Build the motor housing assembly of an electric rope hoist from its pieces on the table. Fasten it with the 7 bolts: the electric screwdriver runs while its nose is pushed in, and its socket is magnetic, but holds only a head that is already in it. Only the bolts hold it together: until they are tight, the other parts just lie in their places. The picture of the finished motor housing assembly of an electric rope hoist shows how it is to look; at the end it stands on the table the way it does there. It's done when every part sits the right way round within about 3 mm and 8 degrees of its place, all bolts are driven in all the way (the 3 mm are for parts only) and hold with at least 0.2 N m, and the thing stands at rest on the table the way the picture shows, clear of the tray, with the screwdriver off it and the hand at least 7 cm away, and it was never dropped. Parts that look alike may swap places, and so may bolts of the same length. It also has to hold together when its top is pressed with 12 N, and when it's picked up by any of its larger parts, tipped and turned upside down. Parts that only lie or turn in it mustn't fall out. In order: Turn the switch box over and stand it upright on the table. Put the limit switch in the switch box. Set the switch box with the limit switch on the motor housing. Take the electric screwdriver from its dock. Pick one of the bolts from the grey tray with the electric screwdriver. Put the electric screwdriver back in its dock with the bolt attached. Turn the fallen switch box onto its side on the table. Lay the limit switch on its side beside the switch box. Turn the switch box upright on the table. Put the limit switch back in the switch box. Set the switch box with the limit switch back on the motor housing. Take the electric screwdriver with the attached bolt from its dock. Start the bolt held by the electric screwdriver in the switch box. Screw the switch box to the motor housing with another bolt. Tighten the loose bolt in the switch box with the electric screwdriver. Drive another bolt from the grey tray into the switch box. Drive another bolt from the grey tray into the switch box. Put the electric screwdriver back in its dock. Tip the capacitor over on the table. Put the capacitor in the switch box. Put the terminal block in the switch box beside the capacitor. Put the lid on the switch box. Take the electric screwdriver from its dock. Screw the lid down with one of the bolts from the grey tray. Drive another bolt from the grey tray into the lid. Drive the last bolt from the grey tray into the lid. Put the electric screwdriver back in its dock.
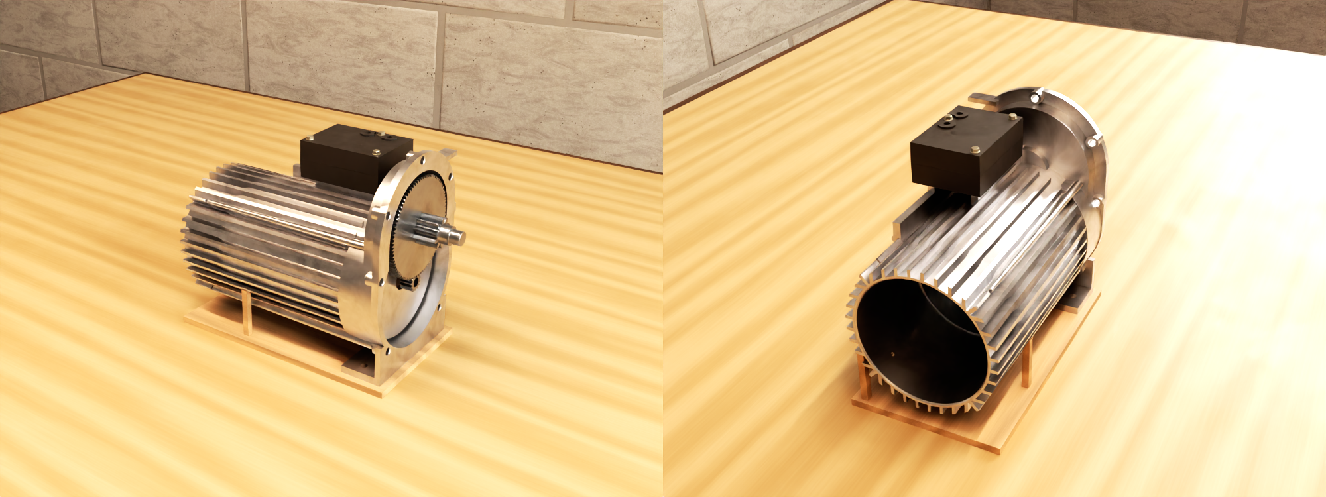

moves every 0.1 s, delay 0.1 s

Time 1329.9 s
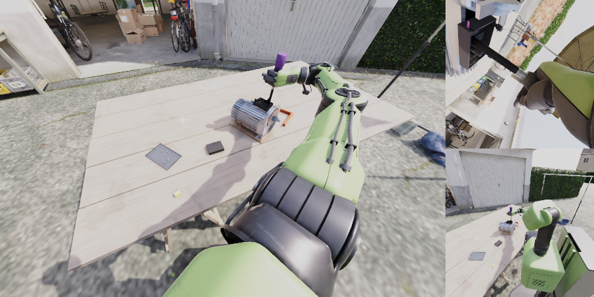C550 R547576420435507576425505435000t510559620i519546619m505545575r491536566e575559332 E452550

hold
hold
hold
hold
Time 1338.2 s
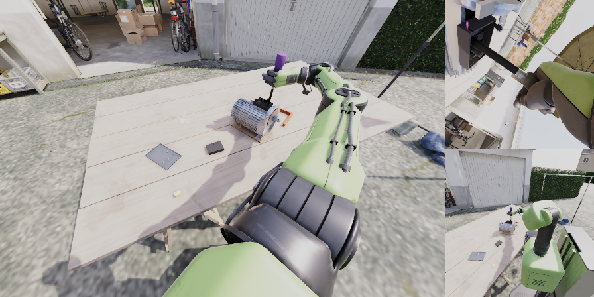C550 R547576420435507575425505434000t511559620i519546619m505545575r491536566e575559333 E452550

hold
hold
hold
hold
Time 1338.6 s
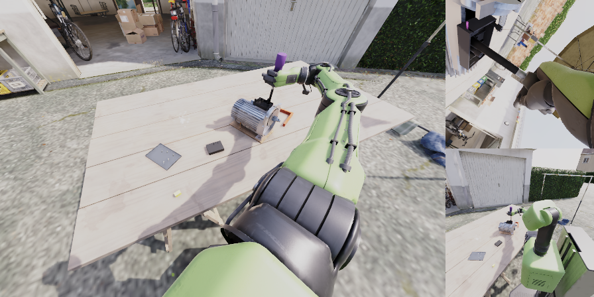C550 R547576420435507575425505434000t511559620i519546619m505545575r491536566e575559333 E452550

hold
hold
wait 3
Rt510524485
hold
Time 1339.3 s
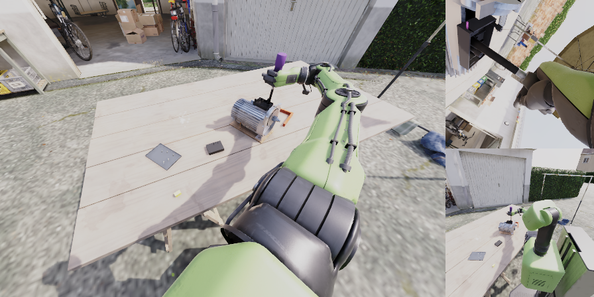C550 R547576420435507575425505434000t511559619i519546619m505545575r491536566e575559333 E452550

hold
hold
Rt510523486
hold
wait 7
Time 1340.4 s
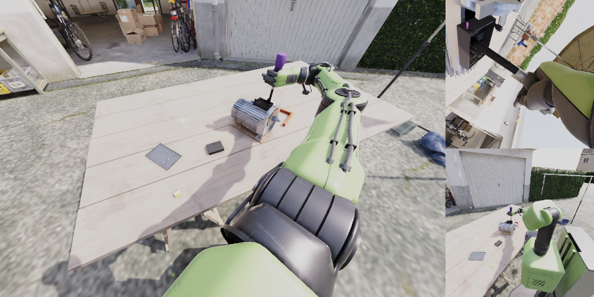C550 R547576420435507575425505434000t511559619i519546619m505545575r491536566e575559333 E452550

hold
hold
hold
hold
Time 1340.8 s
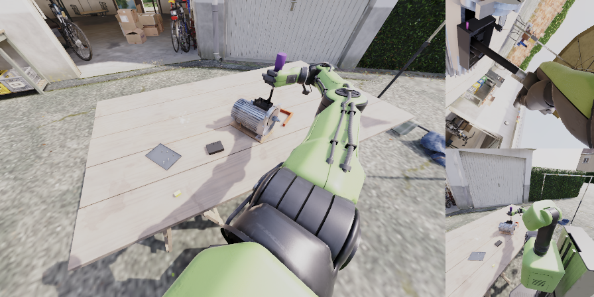C550 R547576420435507575425505434000t511559619i519546619m505545575r491536566e575559333 E452550

hold
hold
hold
hold
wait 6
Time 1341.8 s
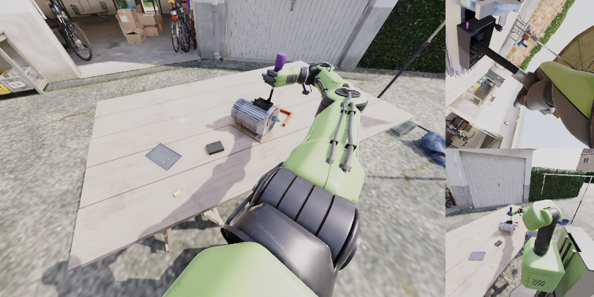C550 R547576420435507575425505434000t511559619i519546619m505545575r491536566e575559333 E452550

hold
hold
hold
hold
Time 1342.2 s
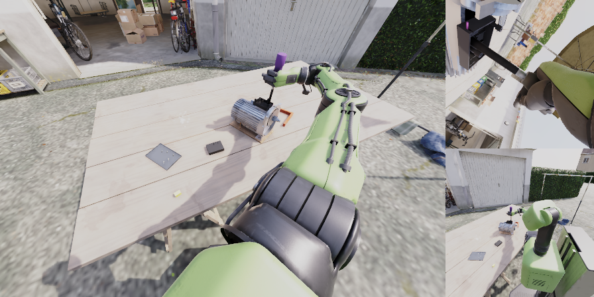C550 R547576420435507575425505434000t511559619i519546619m505545575r491536566e575559333 E452550

hold
hold
hold
hold
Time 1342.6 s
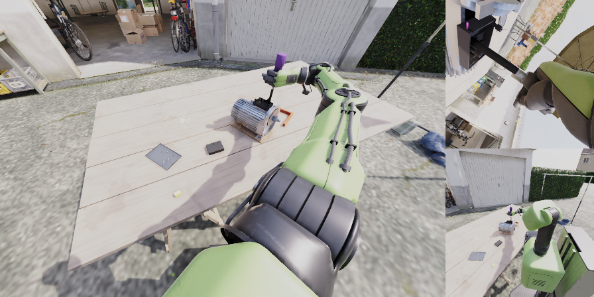C550 R547576420435507575425505434000t511559619i519546619m505545575r491536566e575559333 E452550

hold
hold
hold
hold
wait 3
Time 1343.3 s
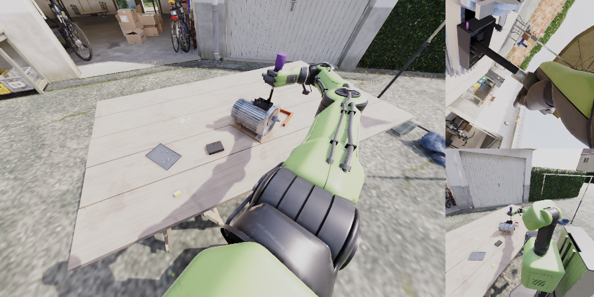C550 R547576420435507575425505434000t511559619i519546619m505545575r491536566e575559333 E452550

hold
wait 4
R500502501
R500504502500501500500
R500505502
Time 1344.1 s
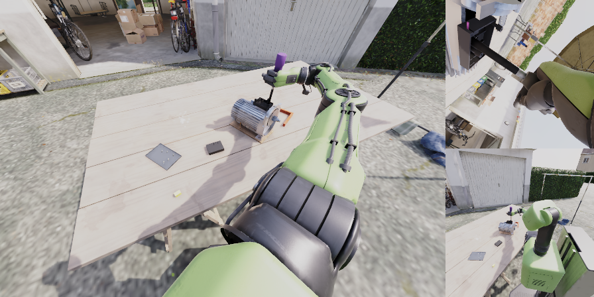C550 R547576421435507576424505435000t511559619i519546619m505545575r491536566e575559333 E452550

R500505501501501501500
R500505501
hold
hold
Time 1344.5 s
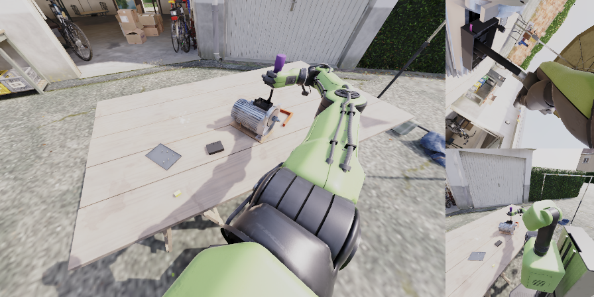C550 R547577421436508576424505435000t511559619i519546619m505545575r491536566e575560333 E452550

hold
hold
R500502501i501487493
R500500501
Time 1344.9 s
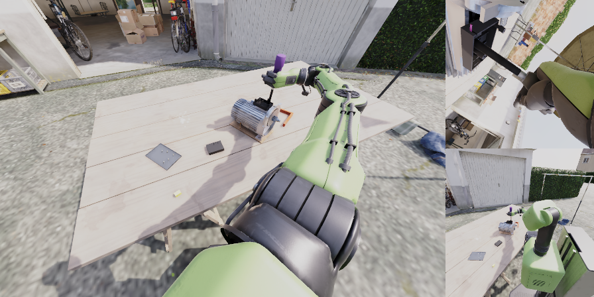C550 R547577421436508576424505435000t511559619i519546619m505545575r491536566e575560333 E452550

R500498500501500501500
R500498500t509523486
R500499500501500501500
hold
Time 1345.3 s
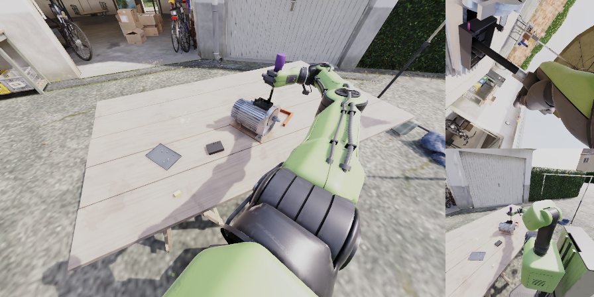C550 R547577421435508576424505435000t511559619i519547619m505545575r491536566e575559333 E452550

hold
hold
hold
hold
hold
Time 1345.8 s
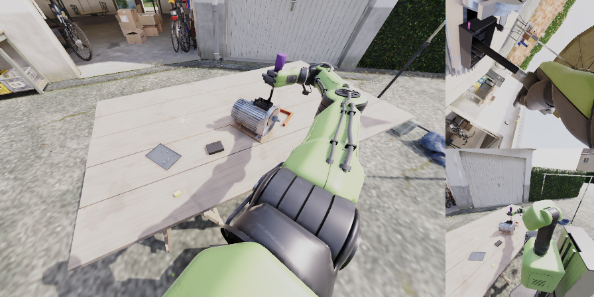C550 R547577421435507576424505435000t511559619i519547619m505545575r491536566e575559333 E452550

hold
hold
hold
hold
hold
